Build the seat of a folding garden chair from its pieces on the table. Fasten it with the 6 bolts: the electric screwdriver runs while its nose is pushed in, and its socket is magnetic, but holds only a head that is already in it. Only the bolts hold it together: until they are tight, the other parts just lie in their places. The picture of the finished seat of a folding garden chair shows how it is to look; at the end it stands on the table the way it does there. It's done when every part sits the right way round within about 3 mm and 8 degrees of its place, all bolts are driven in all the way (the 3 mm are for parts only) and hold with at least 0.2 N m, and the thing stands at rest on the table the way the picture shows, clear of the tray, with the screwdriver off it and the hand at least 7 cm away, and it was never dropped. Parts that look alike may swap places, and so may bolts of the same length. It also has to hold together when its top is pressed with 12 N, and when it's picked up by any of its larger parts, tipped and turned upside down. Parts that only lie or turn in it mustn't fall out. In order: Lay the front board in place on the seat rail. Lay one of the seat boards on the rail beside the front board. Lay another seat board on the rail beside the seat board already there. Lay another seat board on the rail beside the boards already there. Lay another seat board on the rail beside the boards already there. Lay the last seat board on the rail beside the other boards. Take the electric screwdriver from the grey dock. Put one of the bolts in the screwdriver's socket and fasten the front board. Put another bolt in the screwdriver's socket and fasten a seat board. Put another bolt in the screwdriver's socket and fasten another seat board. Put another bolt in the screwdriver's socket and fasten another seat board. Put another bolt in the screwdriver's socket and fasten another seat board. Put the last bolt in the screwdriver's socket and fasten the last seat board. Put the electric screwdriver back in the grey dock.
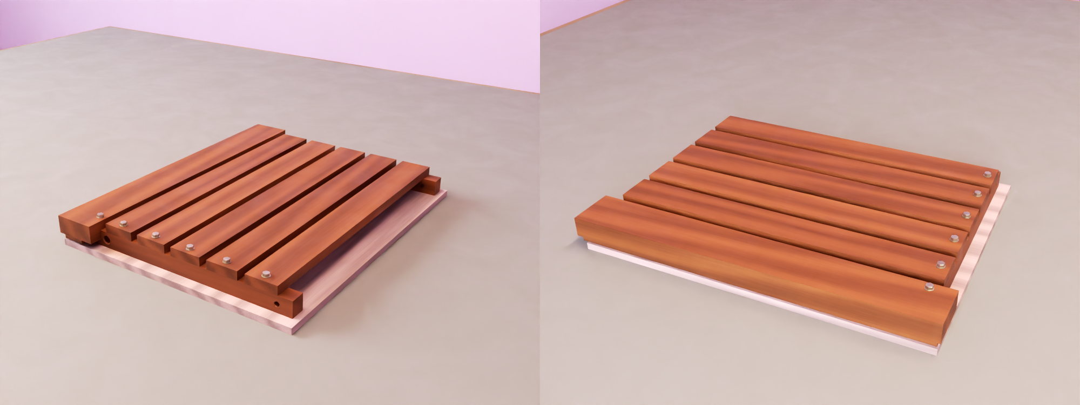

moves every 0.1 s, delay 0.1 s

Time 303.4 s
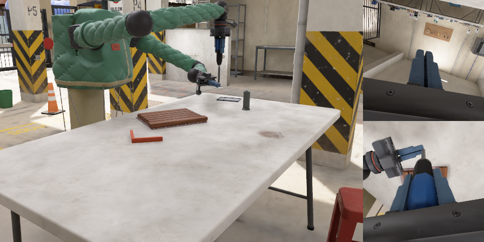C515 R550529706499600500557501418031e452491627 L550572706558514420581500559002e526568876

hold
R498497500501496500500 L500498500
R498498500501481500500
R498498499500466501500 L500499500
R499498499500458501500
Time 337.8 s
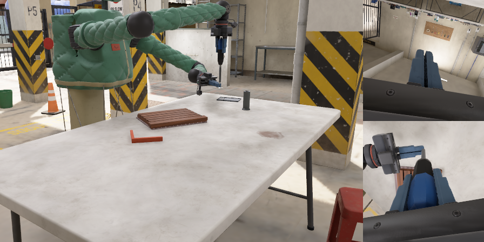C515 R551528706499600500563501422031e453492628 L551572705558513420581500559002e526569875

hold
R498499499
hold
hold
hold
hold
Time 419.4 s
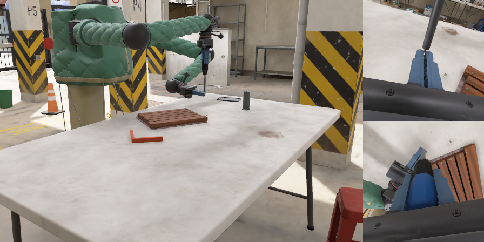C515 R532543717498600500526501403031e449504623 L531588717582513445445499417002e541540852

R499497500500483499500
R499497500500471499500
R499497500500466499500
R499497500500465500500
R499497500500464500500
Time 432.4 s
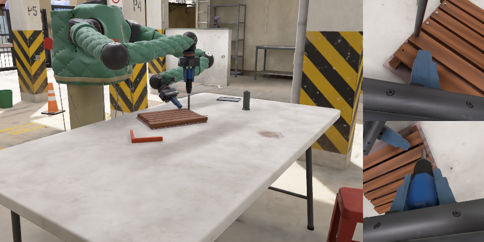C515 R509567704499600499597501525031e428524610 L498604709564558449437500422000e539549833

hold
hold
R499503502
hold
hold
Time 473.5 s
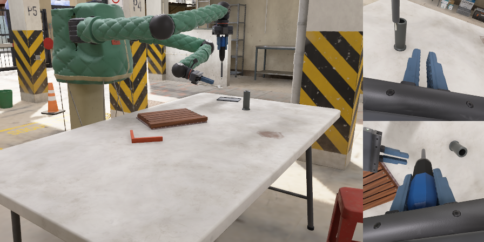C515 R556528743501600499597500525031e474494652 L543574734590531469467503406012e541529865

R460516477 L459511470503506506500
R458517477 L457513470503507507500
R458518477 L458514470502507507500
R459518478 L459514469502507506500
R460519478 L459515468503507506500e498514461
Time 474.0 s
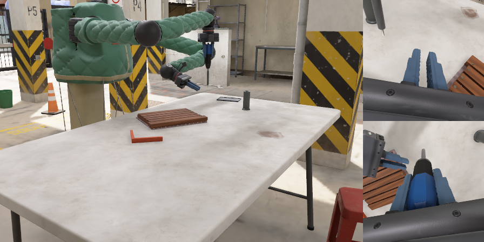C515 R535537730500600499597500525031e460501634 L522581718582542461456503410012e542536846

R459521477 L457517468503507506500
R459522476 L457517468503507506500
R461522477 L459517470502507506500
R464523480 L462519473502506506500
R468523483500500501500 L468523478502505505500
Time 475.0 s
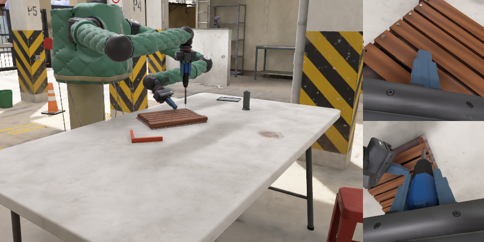C515 R505560713499600499597501525031e433516612 L492602695566557451441500420000e535554817

hold
L499499501
hold
hold
hold
hold
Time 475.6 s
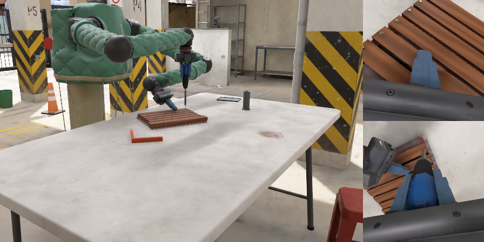C515 R505562712499600499597501525031e432517612 L491604695566557451440500420000e534554817

hold
hold
R500499502
R501502502
R501503502
R500503502
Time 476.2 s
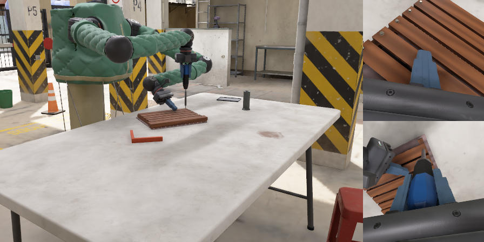C515 R505563713499600499597501525031e432517612 L492604695566557451440500420000e534554817

R499503502
R499504502
R499504501
R499503500
R499503501
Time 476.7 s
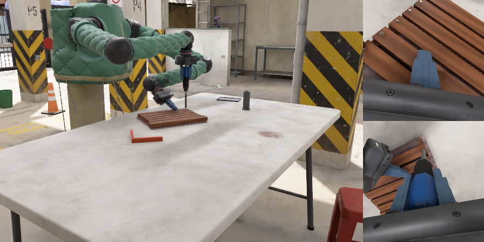C515 R505566713500600499597501525031e432519612 L492604695566557451440500420000e534554817

R500504501
R501502502
R500502503
R499502503
R498502502
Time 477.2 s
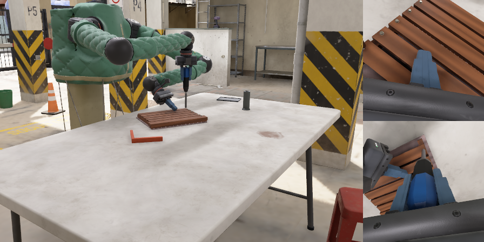C515 R505566713499600499597501525031e433519612 L492604695566557451440500420000e534554817

R498502501
R498503501
hold
hold
R500502502
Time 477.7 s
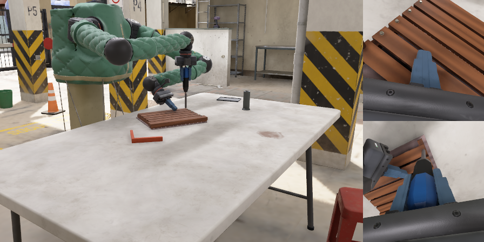C515 R505567713500600499597500525031e432519612 L491604695566557451440500420000e534554817

hold
hold
hold
hold
Re499526504
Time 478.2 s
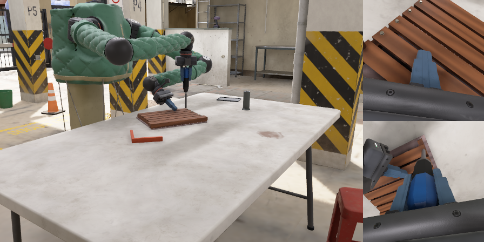C515 R505567713499600499597501525031e432519612 L492604695566557451440500420000e534554817

R499502501 Le502497500
R499504501
hold
hold
hold
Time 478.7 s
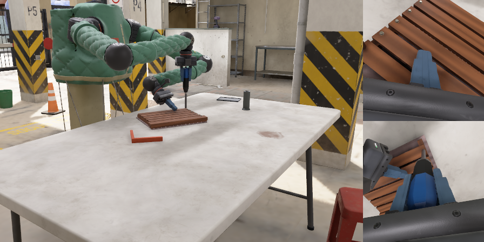C515 R505567713499600499597501525031e432525613 L491604695566557451440500420000e535554816

R499502502
hold
R499503501
hold
hold
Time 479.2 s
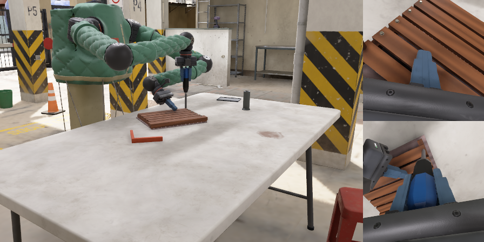C515 R505567713499600499597501525031e432525613 L492604695566557451440500420000e535554816

R499502502
hold
R499503502
hold
hold
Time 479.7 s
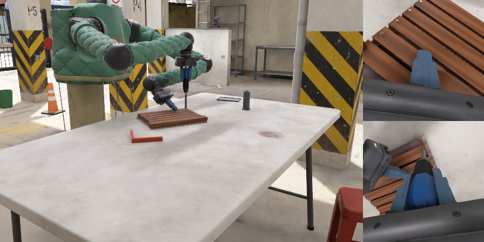C515 R505567713499600499597501525031e432525613 L492604695566557451440500420000e535554816

hold
hold
hold
hold
R499503501
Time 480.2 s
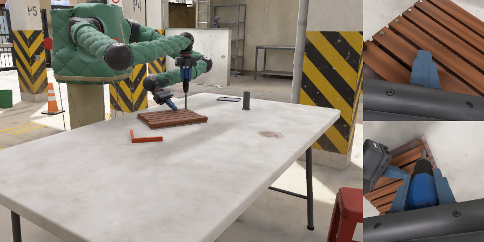C515 R505568713499600499597501525031e432525613 L492604695566557451440500420000e535554816

hold
hold
hold
hold
hold
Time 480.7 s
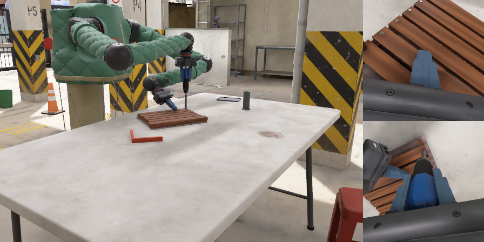C515 R505568713499600499597501525031e432525613 L492604695566557451440500420000e535554816

R499503502
hold
hold
hold
hold
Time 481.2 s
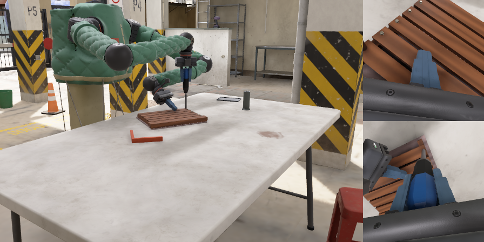C515 R505568713499600499597501526031e432525613 L491604695566557451440500420000e535554816

hold
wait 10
L499501501
L499502501
R499501501 L499503501
R499499501 L499503501
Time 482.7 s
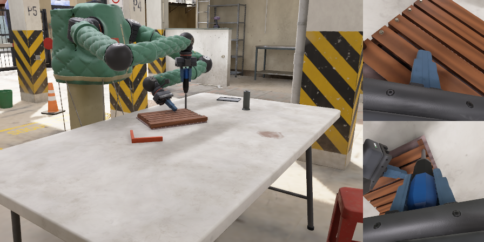C515 R505568713499600499597501525031e432525613 L491604695566557451440500420000e535554816

R499493501
R500487501
R500482501
R499479502
R499485502
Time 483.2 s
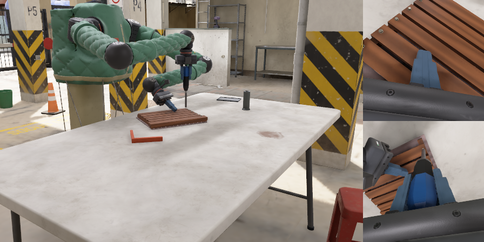C515 R505564712499600499597501525031e432523613 L491605695566556451440500420000e535555816

R499492502
hold
hold
R500497501
hold
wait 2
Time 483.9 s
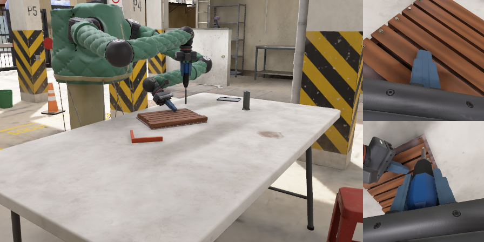C515 R505560713499600499597501525031e433522613 L491605695566556451440500420000e534555816

hold
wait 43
R501496502 L500499501
R503492503 L500494501
R509487504 L501487503500499501500
R517482506 L503479507500499503500
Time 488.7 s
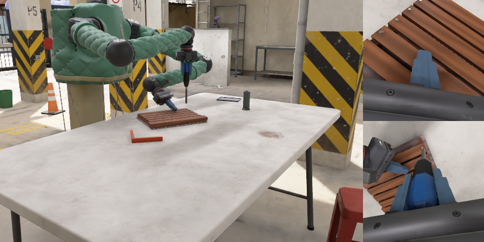C515 R506559713499600499597501525031e433521613 L491604695566557451440500420000e535554816

R527479510 L508477514501498506540
R538478513 L515479522501496510500
R546478515 L522484531502494514500
R548479516 L529490540503492517500
R548480517 L533495545503491519500
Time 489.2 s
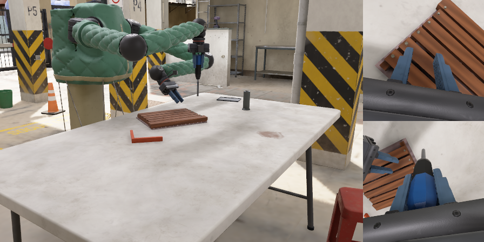C515 R525549718499600499597501525031e446516621 L499594706559569457447492416040e538549829

R549481516e534479529 L533496546503490519500
R549482516e532469530 L533496546504489519500e499484559
R548483515 L532496546506489519500
R548483515 L532494546506489518500
R549488513 L531499547507488518500
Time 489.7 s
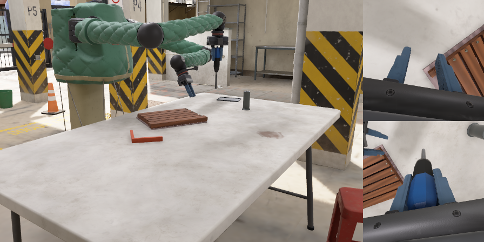C515 R551540727498600499597502525031e463503636 L517592730538588472468484407040e539541860

R549487511500499499500 L532496545507487517500
R548488511 L532495544508487517500
R547490511 L530495543508488516500
R548490511 L528494541509488515500
R545494511 L524494537508490513500
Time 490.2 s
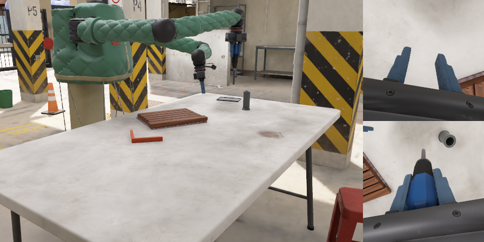C515 R578536734498600499596502526031e477499656 L534591754513599490495490401040e534533883

R538500510 L517494527506492509500
R529508507 L511495517504495506500
R519517503 L505496508503497503500
R510527501 L501498502
R503535501
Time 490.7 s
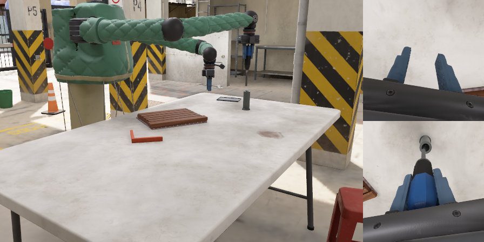C515 R595541738499600499596501526031e485498673 L542589765500600499506499400040e532530890

R500536500
R499532500
R498525500
R498516501
R498508500
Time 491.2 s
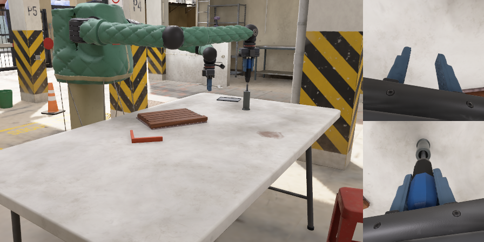C515 R596558739499600499596501526031e486507675 L542589765500600499506499400040e532530890

hold
R498498499
hold
hold
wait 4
R499501499
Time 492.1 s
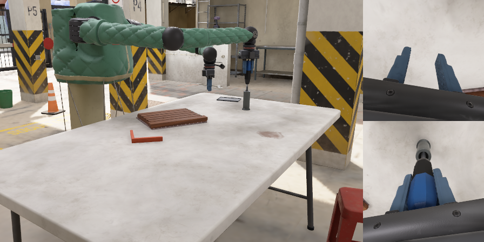C515 R595560739499600499596501526031e486508675 L542589765500600499506499400040e532530890

R499507499
R499513499
R499516499
R498516499
R498515499
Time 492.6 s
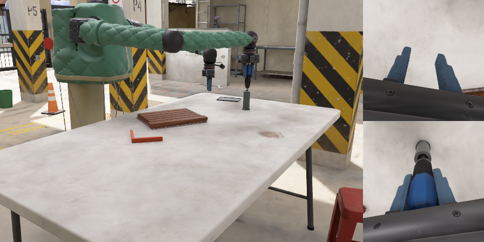C515 R596567739499600499596501526031e486511675 L542589765500600499506499400040e532530890

R498511499
R498507500
R498503500
R498501500
R499499500
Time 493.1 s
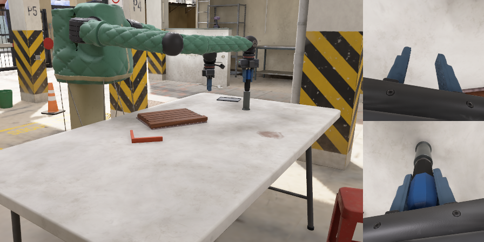C515 R596573738499600499596501526031e485514675 L542589765500600499506499400040e532530890

hold
hold
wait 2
R499499500500500499525
hold
hold
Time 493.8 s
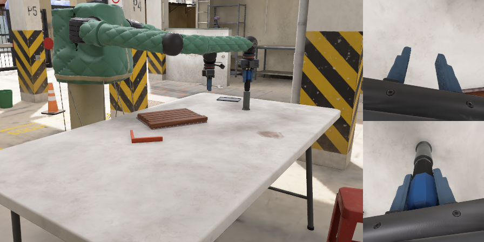C515 R596573738499600498596502526034e486514676 L542589765500600499506499400040e532530890

hold
R498497499
R498492499
R498486500
R498478500
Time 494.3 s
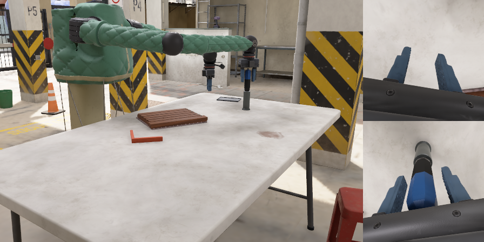C515 R596572738499600499596501526056e485514675 L542589765500600499506499400040e532530890

R499471500
R499465499
R498462500
R498460500
R498461501
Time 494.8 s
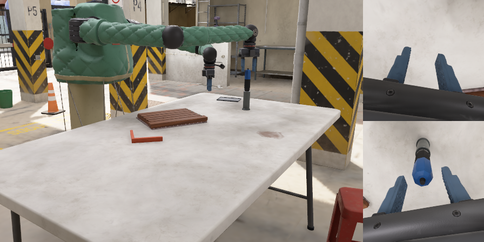C515 R596556739500600499596501526056e486506675 L542589765500600499506499400040e532530890

R498465501
R498472501
R498480500
R499487499
hold
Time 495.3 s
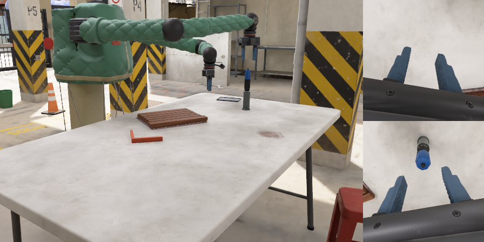C515 R596541739499600499596501526056e486498675 L542589765500600499506499400040e532530890

hold
hold
hold
hold
hold
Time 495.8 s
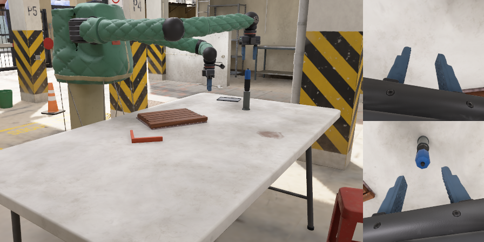C515 R596541739499600499596501526056e486497675 L542589765500600499506499400040e532530890

hold
hold
hold
hold
hold
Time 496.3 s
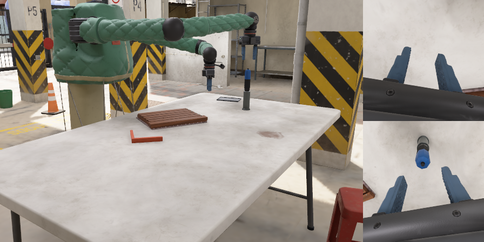C515 R596541739499600499596501526056e486497675 L542589765500600499506499400040e532530890

done
